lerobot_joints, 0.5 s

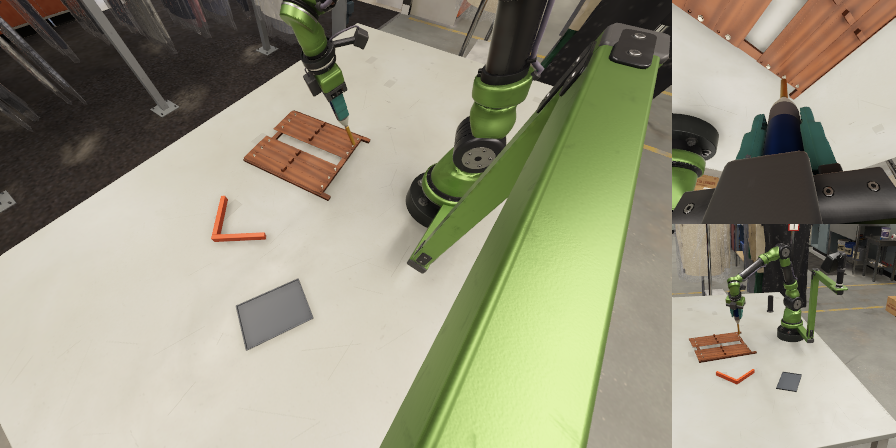R joints -18 12 -4 111 -41 83 -63, 329 15 166, -13 -33 -93, 87 -49 5, 34. Camera 19 448 528, 28 -38 -88, -80 -59 0
{"j1.pos": -17.7, "j2.pos": 11.9, "j3.pos": -4.2, "j4.pos": 110.8, "j5.pos": -41.4, "j6.pos": 83.2, "j7.pos": -62.9, "grip.pos": 36}

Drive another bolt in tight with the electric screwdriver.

{"j1.pos": -6.5, "j2.pos": -0.1, "j3.pos": -10.1, "j4.pos": 119.9, "j5.pos": -22.3, "j6.pos": 72.0, "j7.pos": -82.8, "grip.pos": 1}
